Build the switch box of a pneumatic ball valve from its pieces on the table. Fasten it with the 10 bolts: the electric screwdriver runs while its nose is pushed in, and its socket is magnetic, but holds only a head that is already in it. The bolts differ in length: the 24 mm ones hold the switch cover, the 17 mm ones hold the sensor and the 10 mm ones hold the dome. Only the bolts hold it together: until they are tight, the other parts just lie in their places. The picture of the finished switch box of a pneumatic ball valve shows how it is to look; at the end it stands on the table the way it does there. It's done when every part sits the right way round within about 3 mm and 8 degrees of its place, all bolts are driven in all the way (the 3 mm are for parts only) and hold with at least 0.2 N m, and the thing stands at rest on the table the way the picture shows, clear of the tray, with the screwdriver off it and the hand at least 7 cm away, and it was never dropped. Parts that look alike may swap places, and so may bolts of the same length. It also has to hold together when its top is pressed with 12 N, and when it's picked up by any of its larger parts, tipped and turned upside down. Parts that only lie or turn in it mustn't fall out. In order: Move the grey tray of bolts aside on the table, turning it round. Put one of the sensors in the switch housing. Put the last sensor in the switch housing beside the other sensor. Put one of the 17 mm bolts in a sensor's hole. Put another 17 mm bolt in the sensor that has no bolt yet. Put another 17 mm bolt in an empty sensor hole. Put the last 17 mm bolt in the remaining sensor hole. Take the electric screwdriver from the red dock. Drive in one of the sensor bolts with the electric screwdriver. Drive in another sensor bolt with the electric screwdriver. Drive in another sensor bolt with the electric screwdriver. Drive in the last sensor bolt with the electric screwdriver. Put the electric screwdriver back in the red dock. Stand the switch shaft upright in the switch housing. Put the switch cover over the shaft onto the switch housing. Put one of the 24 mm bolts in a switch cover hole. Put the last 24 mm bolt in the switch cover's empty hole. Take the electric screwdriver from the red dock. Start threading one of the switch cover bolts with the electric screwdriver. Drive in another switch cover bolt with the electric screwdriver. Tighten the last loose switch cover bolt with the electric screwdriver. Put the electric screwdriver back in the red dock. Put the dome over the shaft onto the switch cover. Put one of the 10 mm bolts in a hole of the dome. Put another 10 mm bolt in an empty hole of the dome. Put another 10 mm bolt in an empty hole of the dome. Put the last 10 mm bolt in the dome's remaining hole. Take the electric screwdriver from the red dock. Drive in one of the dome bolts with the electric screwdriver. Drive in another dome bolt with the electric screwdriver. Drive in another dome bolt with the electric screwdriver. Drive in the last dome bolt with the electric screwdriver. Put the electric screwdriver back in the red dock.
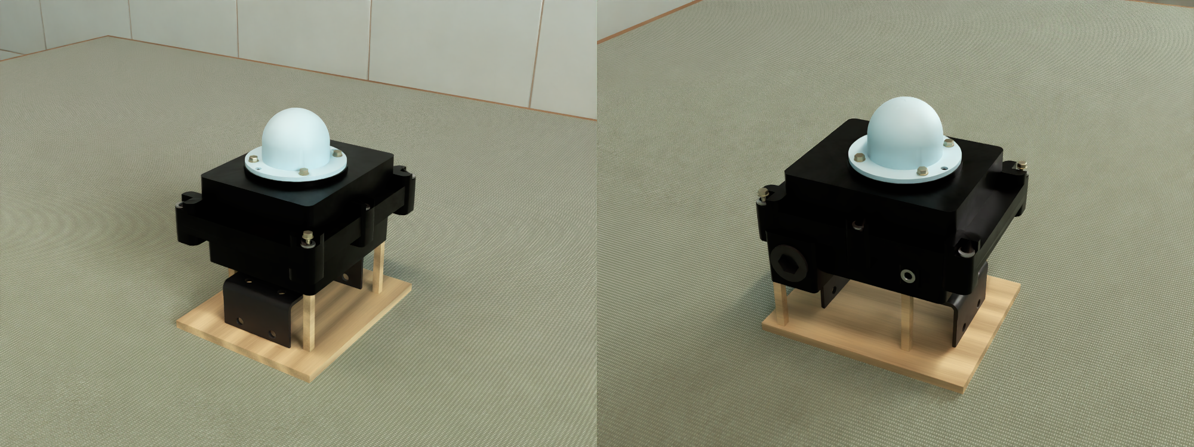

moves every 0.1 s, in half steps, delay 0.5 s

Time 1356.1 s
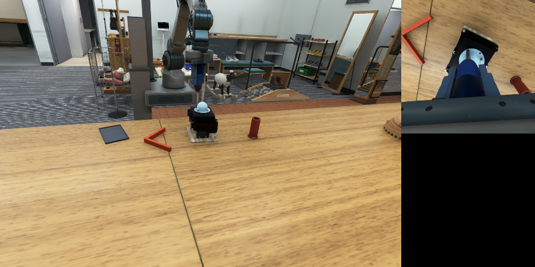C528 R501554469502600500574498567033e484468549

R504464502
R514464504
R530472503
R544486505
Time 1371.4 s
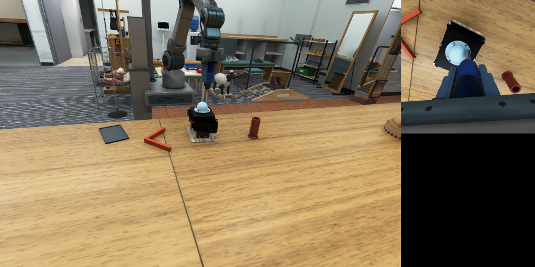C528 R511552470502600500574498567033e487468550

hold
hold
hold
R500498502
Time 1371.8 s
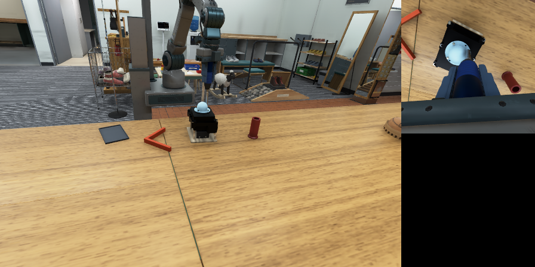C528 R511552470502600501574498567033e487468550

R500500504
hold
R500502504
hold
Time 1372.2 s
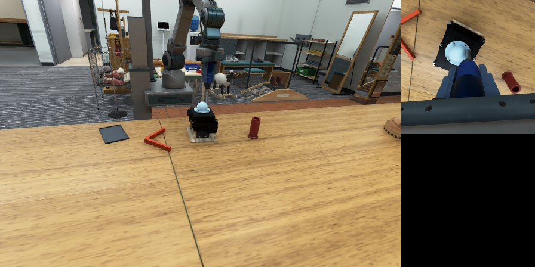C528 R511552470502600501574498567033e487468550

R500500504
hold
hold
hold
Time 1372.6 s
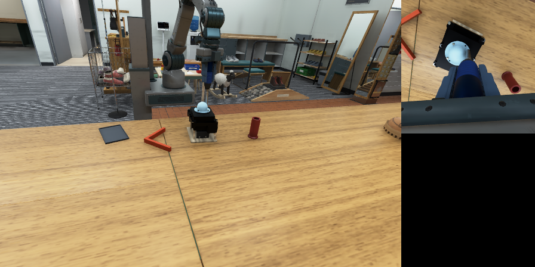C528 R511552471502600500574498567033e487468550

hold
hold
hold
hold
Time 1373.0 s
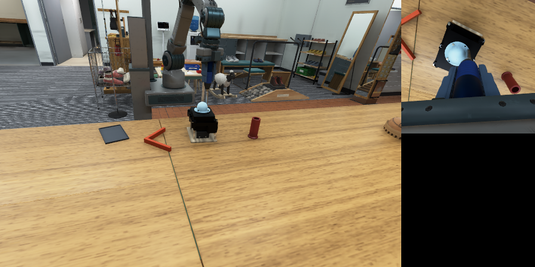C528 R511552471502600500574498567033e487468551

hold
hold
hold
hold
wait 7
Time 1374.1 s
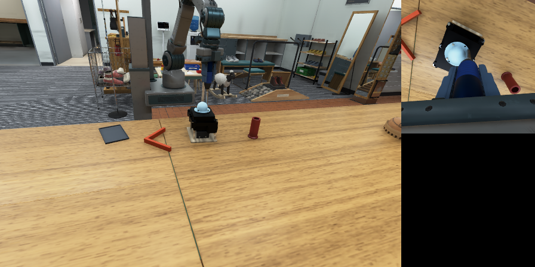C528 R511552471502600500574498567033e487468551

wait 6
R500498500
R500496500
R502490498
R504482496
R506480496
R508482496
R508486496
R506490496
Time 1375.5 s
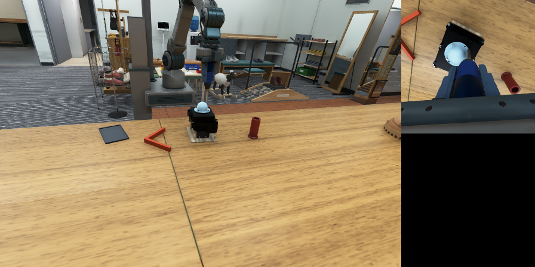C528 R511552471502600501574498567033e487468550

hold
hold
R500498500
hold
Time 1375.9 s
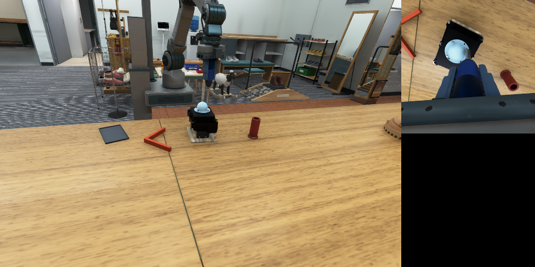C528 R513548470502600501574498567033e487468550

hold
hold
hold
hold
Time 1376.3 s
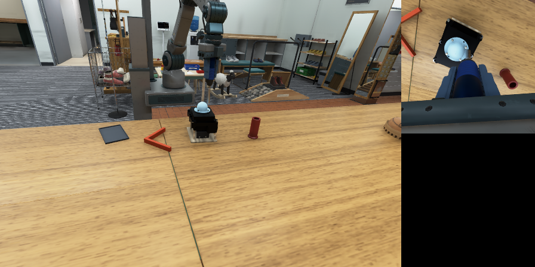C528 R513548470502600501574498567033e487468550

hold
hold
hold
hold
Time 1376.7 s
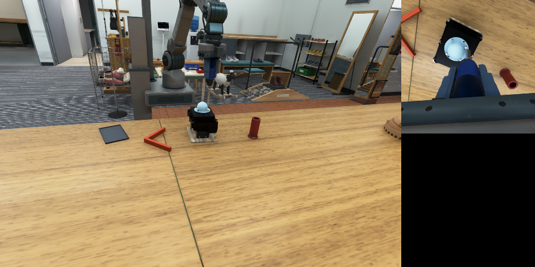C528 R513548470502600501574498567033e487468550

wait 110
R498500500
R496502502
R494504504
R494504504
R492506504
R492506502
R494506502
R498506500
R500506500
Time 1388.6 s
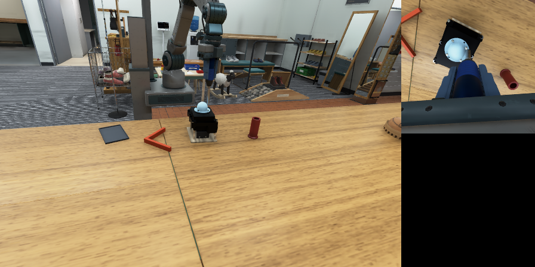C528 R513549470502600501574498567033e487468550

R500506500
hold
R498502500
R498502500
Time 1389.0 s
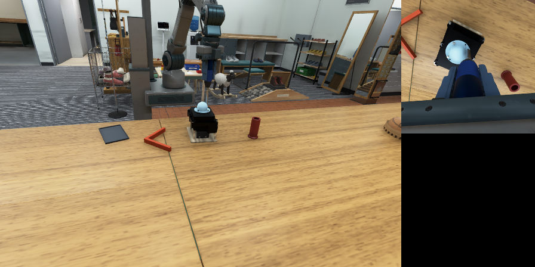C528 R511550471502600501574498567033e487468550

hold
R500502502
R500498500
hold
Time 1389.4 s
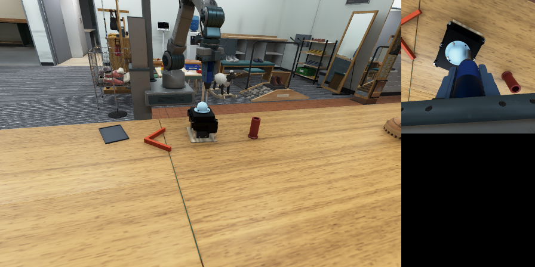C528 R511552471502600501574498567033e487468550

hold
hold
hold
hold
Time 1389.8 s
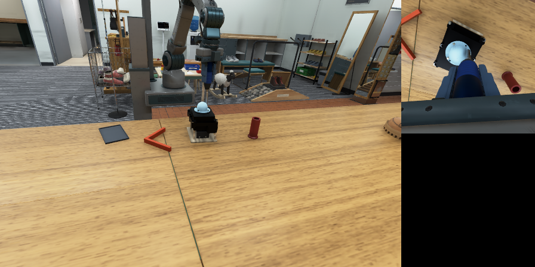C528 R511552471502600500574498567033e487468550

hold
hold
hold
R500498502
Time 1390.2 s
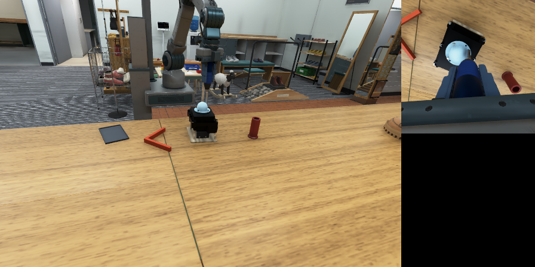C528 R511552470502600501574498567033e487468550

hold
R500500504
hold
R498502504
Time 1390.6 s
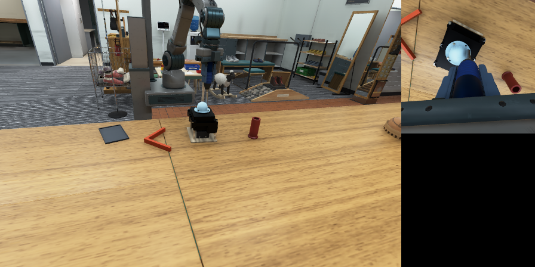C528 R511552470502600501574498567033e487468550

hold
R498500502
hold
hold
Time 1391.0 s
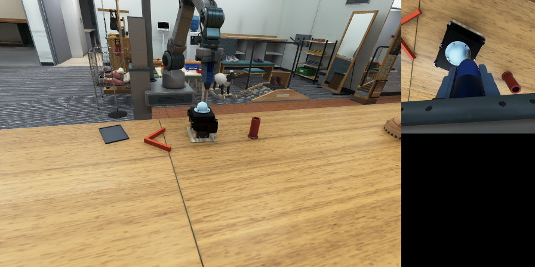C528 R511552471502600500574498567033e487468550

hold
hold
hold
hold
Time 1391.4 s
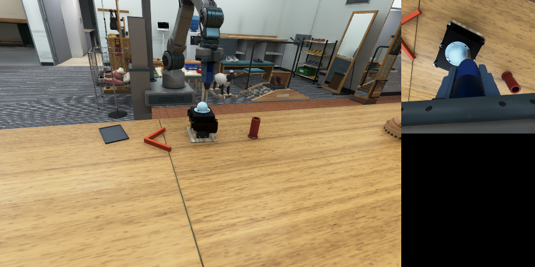C528 R511552471502600500574498567033e486468551

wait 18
R500496500
R502492500
R504486498
R506482496
R508482494
R508486496
R506490496
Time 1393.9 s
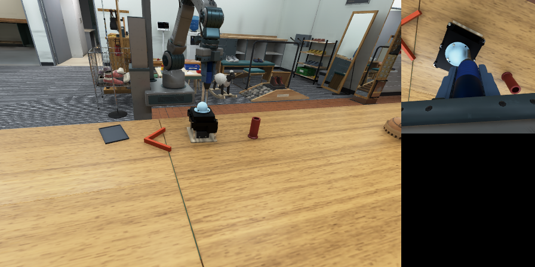C528 R511552471502600501574498567033e487468550

R504494498
hold
hold
hold
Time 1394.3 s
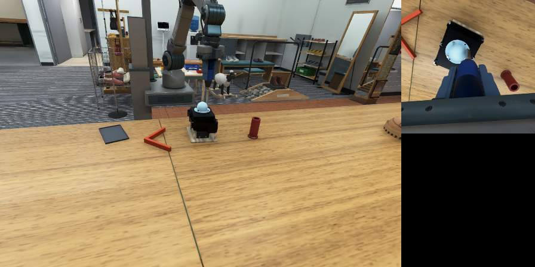C528 R513549470502600501574498567033e487468550

hold
hold
hold
hold
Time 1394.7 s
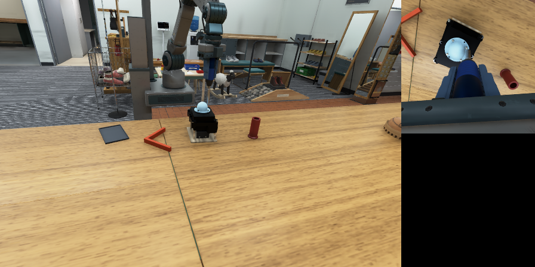C528 R513548470502600501574498567033e487468550

hold
hold
hold
hold
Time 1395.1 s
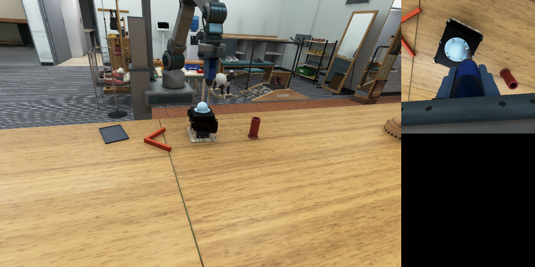C528 R513548470502600501574498567033e487468550

hold
hold
hold
hold
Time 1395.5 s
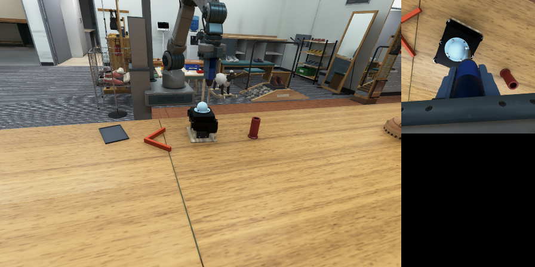C528 R513548470502600501574498567033e487468550

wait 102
R498500502
R494502502
R492502504
R492504504
R494506504
R496508502
R498506500
R498506500
R498504500
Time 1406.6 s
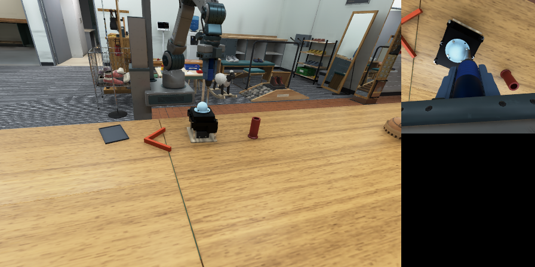C528 R512549471502600501574498567033e487468550

R500504500
R500502500
R500502500
R500502500
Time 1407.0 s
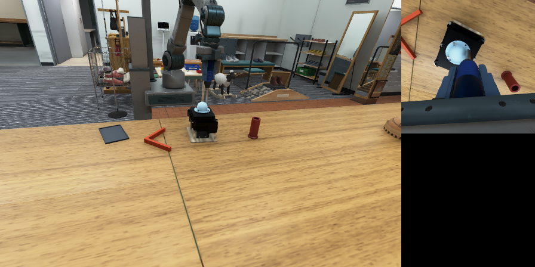C528 R511551471502600501574498567033e487468550

hold
R500500502
R500498502
hold
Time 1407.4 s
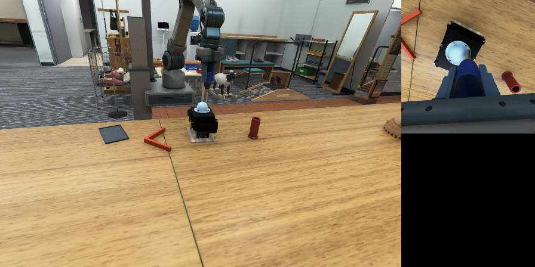C528 R511552470502600501574498567033e487468550

hold
hold
R500498500
hold
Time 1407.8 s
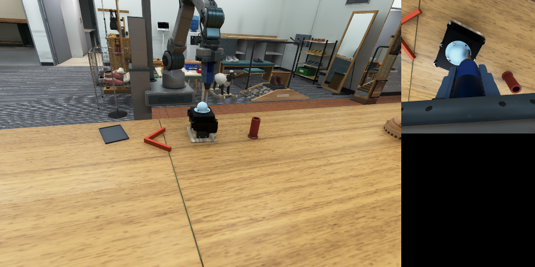C528 R511552471502600500574498567033e487468550

hold
hold
hold
R500498502
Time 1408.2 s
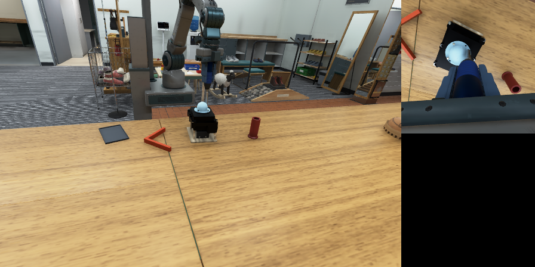C528 R511552471502600501574498567033e487468550

R500500502
R500500504
hold
R498500504
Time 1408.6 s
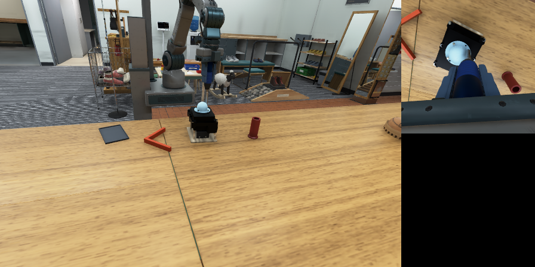C528 R511552470502600501574498567033e487468550

hold
hold
hold
hold
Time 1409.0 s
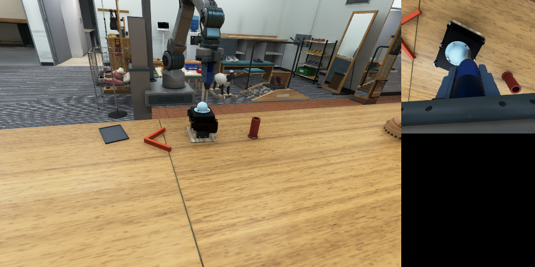C528 R511552471502600500574498567033e487468550

hold
hold
hold
hold
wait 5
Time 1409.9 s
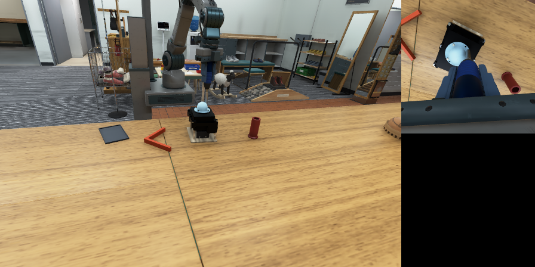C528 R511552471502600500574498567033e487468551

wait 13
R500498502
R500492502
R502486500
R506480496
R508480494
R508484494
R508488496
hold
R502496498
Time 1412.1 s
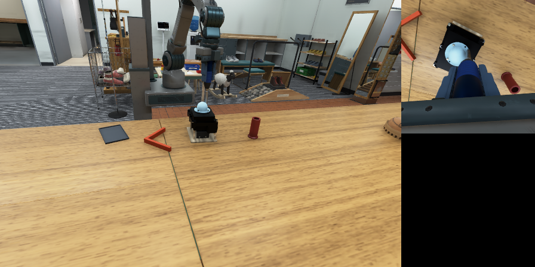C528 R511550471502600501574498567033e487468551

hold
hold
hold
hold
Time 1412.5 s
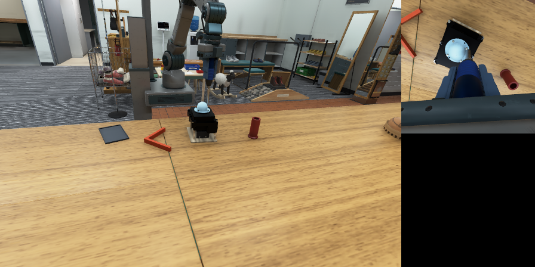C528 R513548470502600501574498567033e487468550

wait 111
R500498502
R500500502
R498502502
R494504502
R492506502
R492506504
R496506502
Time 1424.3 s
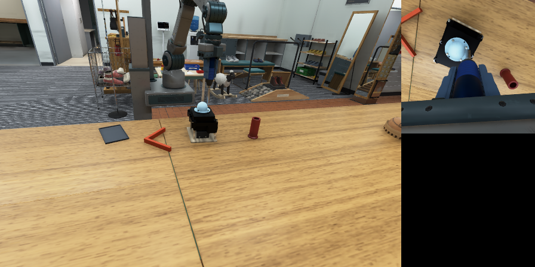C528 R513548470502600501574498567033e487468550

R498508500
R498508498
R498506500
R500504502
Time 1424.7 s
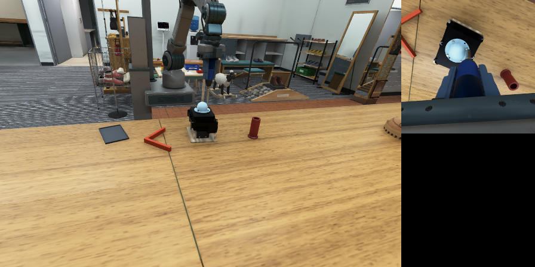C528 R512549470502600501574498567033e487468550

R500502502
R500502502
R500502500
R500502500
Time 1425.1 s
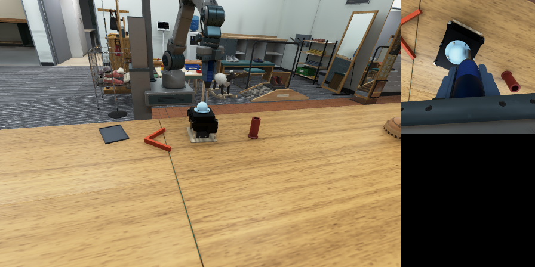C528 R511551470502600501574498567033e487468550

R500498500
hold
hold
hold
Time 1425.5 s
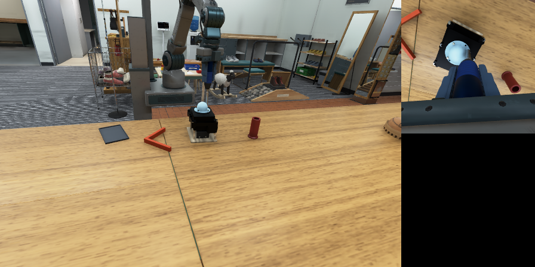C528 R511552471502600501574498567033e487468550

hold
hold
hold
hold
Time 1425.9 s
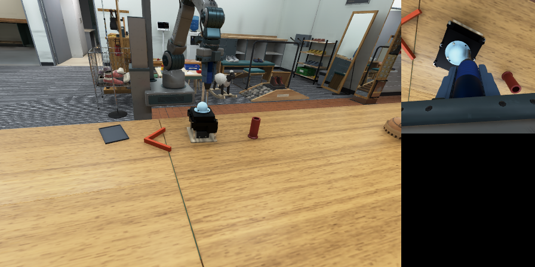C528 R511552470502600501574498567033e487468550

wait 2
R500498502
R500500502
R500500504
R500502504
hold
R500500502
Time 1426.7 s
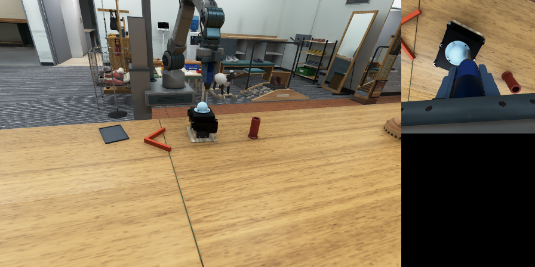C528 R511552471502600501574498567033e487468550

R500500502
hold
hold
hold
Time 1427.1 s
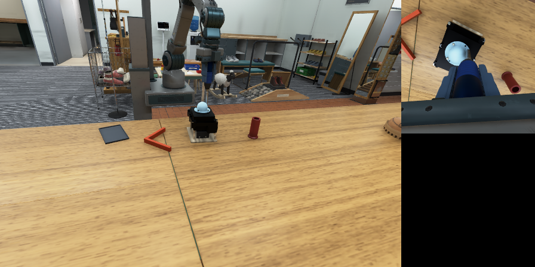C528 R511552471502600500574499567033e487468551

hold
hold
hold
hold
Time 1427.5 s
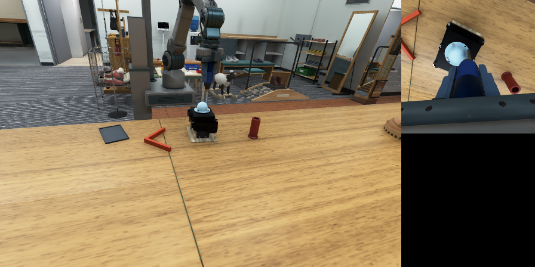C528 R511552471502600500574498567033e487468551

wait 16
R500498500
R500494500
R502486498
R506480496
R508480494
R508484494
R508488496
R506492498
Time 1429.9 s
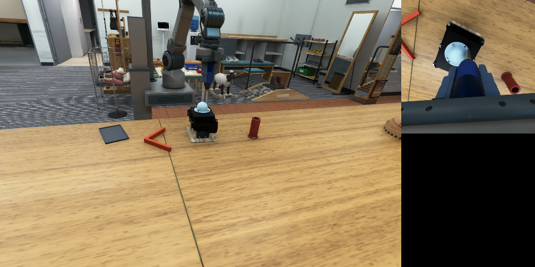C528 R511552471502600501574498567033e487468551

hold
hold
hold
hold
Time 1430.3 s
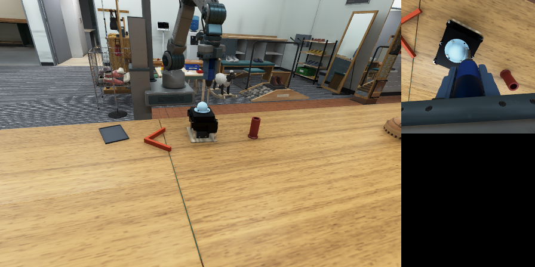C528 R513548470502600501574498567033e487468550

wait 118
R498500500
R496502500
R494504502
R492504504
R492504504
R492506502
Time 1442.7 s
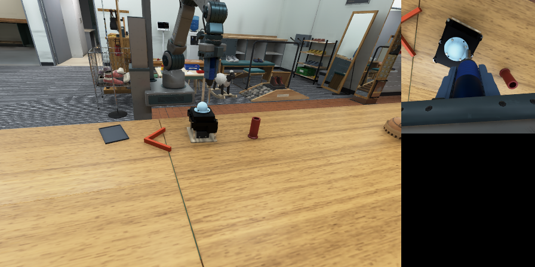C528 R513548470502600501574498567033e487468550

R494508502
R496508500
R498508500
R500506500
